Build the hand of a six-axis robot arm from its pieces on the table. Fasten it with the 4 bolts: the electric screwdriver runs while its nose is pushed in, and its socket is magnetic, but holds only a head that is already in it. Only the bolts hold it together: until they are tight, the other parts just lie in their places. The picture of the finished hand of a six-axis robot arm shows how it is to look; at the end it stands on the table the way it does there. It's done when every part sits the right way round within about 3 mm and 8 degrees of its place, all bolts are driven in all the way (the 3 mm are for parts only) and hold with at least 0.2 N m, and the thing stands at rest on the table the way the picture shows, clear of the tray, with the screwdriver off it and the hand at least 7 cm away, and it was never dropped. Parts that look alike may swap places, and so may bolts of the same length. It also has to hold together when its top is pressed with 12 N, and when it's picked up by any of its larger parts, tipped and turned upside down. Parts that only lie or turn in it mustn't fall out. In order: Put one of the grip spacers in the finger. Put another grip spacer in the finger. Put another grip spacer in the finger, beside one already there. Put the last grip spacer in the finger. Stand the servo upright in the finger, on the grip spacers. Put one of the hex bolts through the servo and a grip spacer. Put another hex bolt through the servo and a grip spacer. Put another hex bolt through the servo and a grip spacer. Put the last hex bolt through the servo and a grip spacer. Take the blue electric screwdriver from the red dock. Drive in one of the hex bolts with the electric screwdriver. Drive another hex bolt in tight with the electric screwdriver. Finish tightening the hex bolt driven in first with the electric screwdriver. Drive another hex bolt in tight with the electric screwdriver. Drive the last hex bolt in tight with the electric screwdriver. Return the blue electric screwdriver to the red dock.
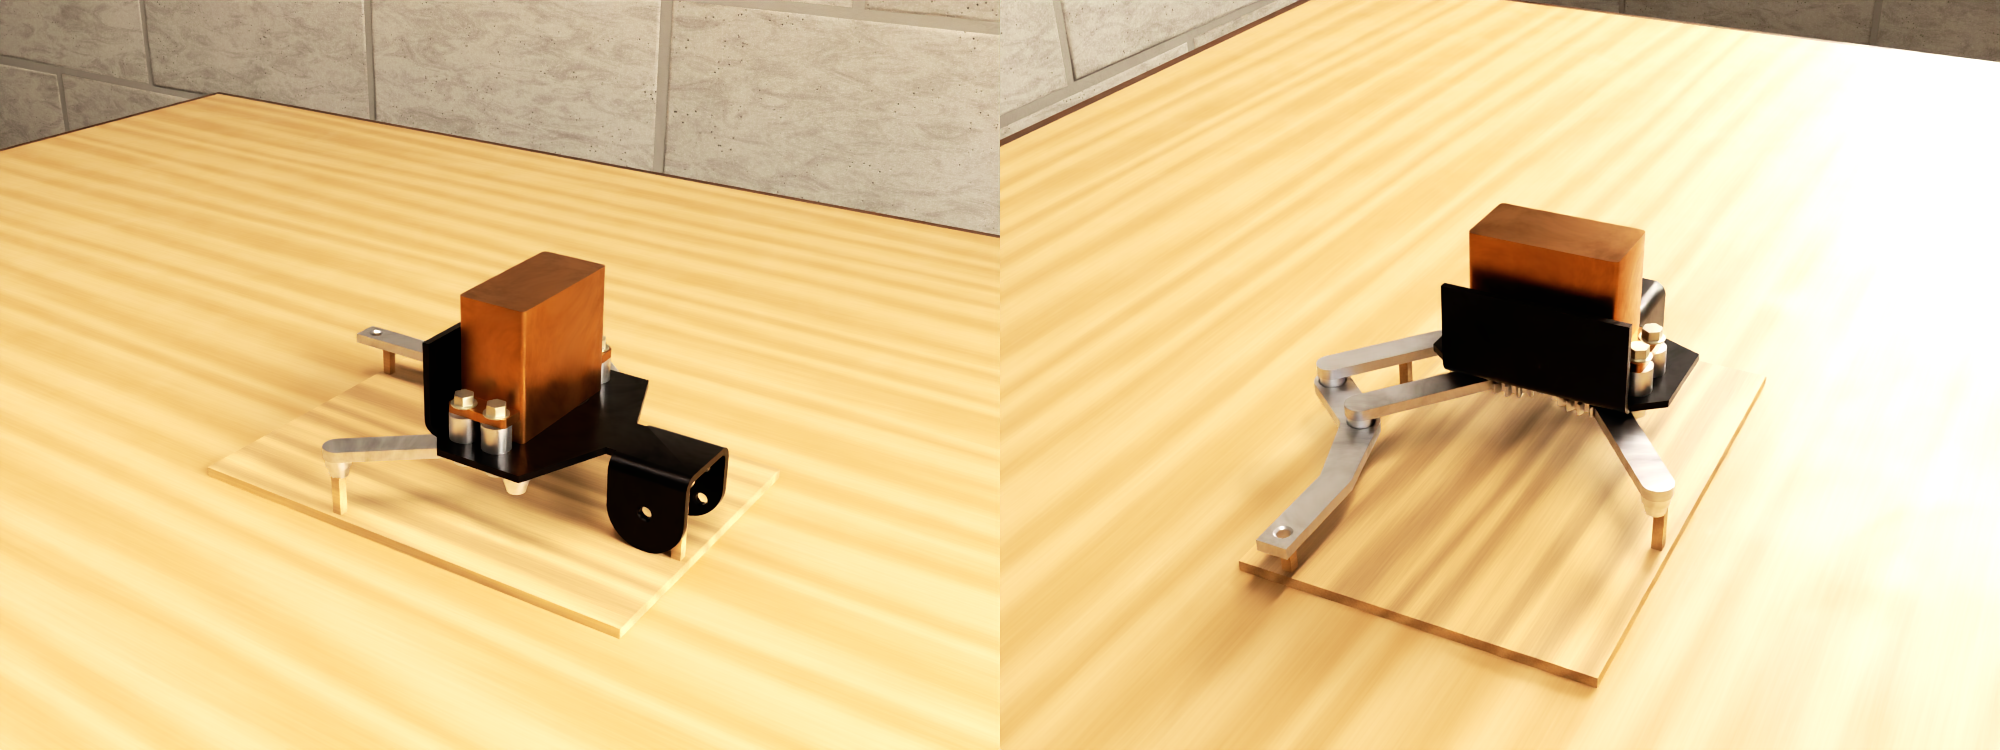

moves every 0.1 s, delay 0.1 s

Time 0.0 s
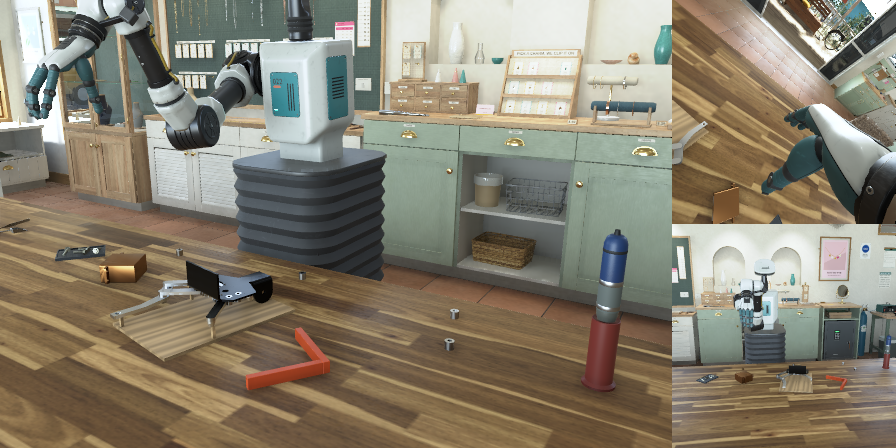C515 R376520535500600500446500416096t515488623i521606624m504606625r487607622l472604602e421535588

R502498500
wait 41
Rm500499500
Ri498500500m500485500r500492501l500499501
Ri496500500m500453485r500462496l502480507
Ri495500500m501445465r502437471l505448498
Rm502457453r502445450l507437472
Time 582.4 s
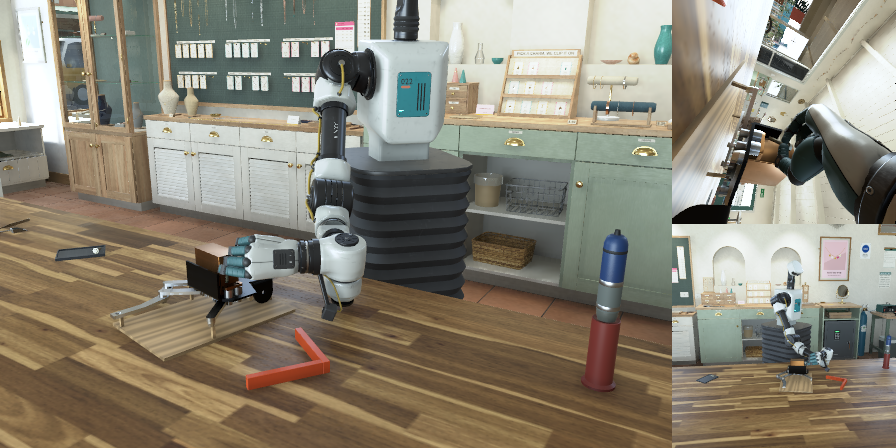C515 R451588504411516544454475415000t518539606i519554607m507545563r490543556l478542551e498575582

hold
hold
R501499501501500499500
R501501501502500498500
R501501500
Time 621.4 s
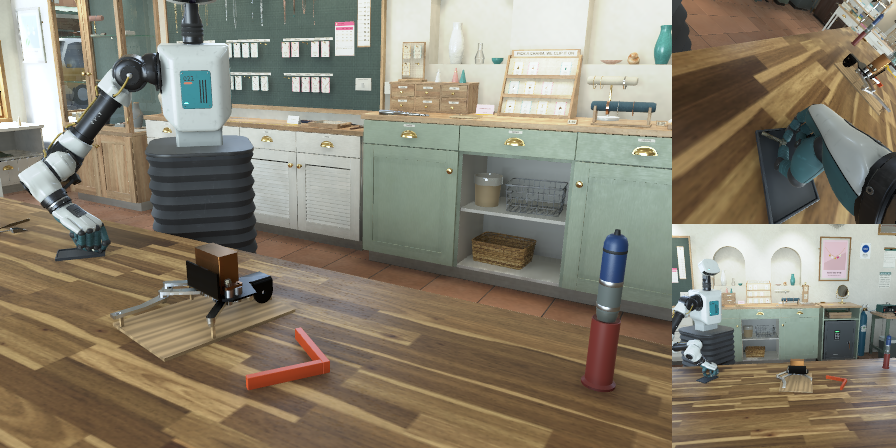C515 R347616606503599510596500472000t518536605i519557607m506544564r490542557l479541552e299569682

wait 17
Rt500501500i500499500
R501500500t500499500i500501500
R501499500t500497501i500503500
R502497501t500496501i499505500
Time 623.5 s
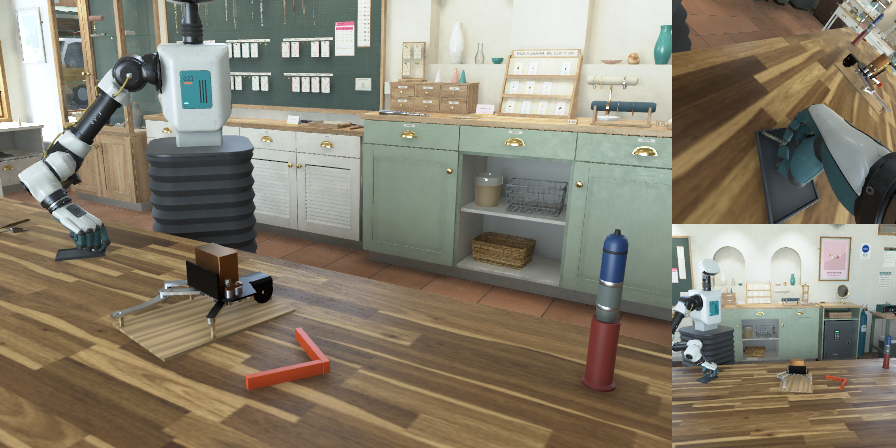C515 R347616606503599510596500472001t518535606i519558607m506544564r490542557l479541552e300570682

R502492501t500496501
R501487500t500498499m500500501
R500484500t500498499i500502500m500499505r500500502l500498502
R500484501t500499500i500502501m500500506r500497504l501498503
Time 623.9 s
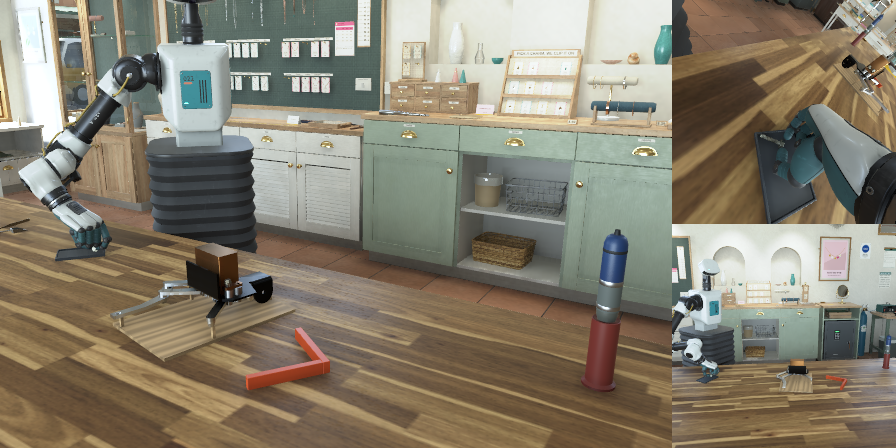C515 R347613606503599510596500472007t518531606i518562607m506544565r490542557l479541552e297567681

R501488501m500500506r500498506l500499505
Rm500500505r500500504l500500504
Rr500501503
Rm500500503r500500502l500500502
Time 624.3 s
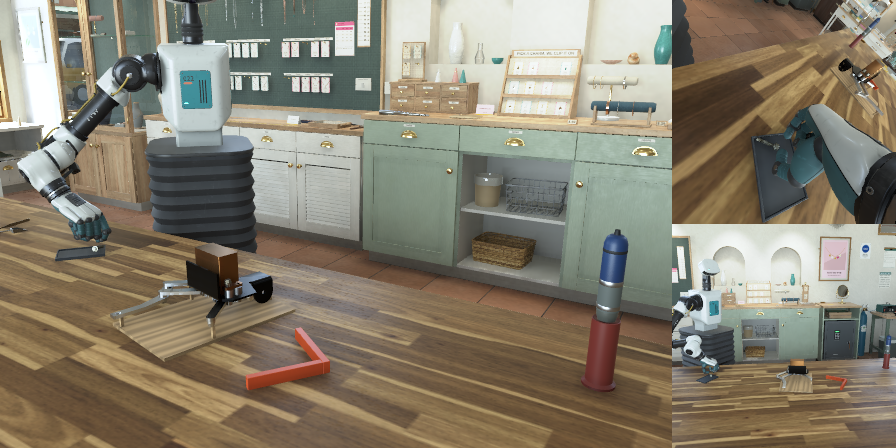C515 R347609607503599510596500472009t518530606i518564608m506544572r490541563l479539557e295565680

Rr500500502l500500502
Rm500500501
Rr500500501
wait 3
R501491501
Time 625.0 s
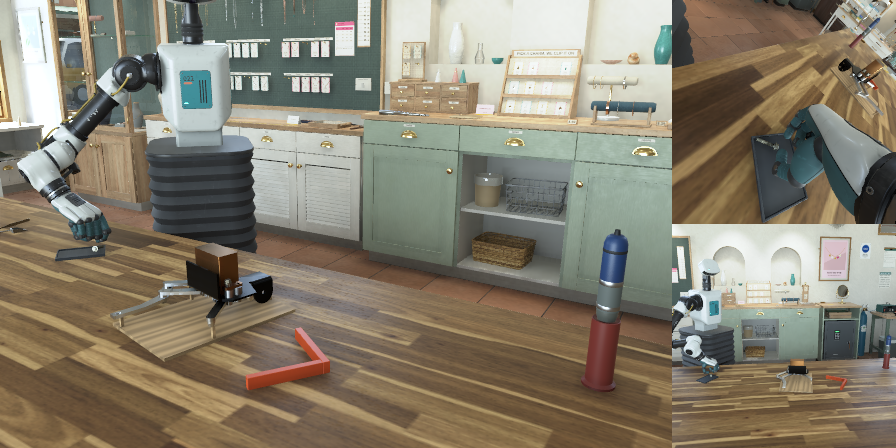C515 R347610607503599510596500472009t518530606i518564608m506544574r490541566l479539560e295565680

R501481501
R500474498500497500500
R499472495500494500500t500502500i500498500
R498475490500489500500t500503499i500497499
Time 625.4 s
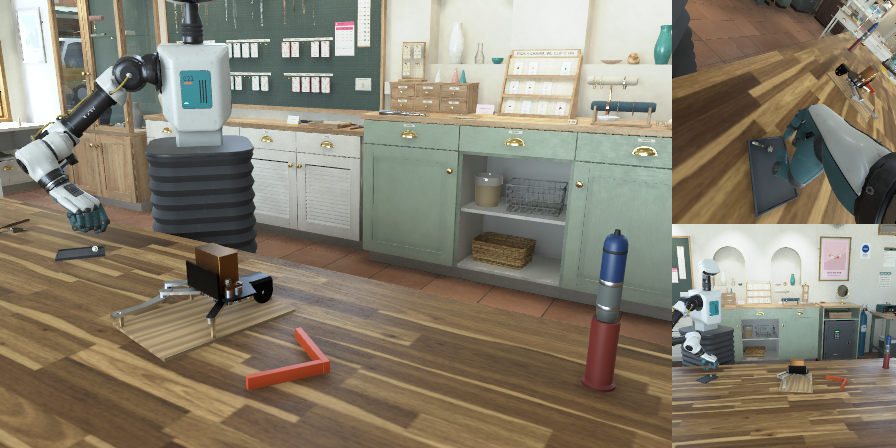C515 R347600606502599510597500476008t518530606i518564608m506544574r490540566l479539560e291559676

R498480487500484500500t501508497i501492497m500500497r500500498l500500498
R498485485500482500500t501513494i502488494r500500497l501500497
R497487485500483501500t501512495m500500497
R497490488500486501500t499495503i499504503m500499500r500500499l501500500
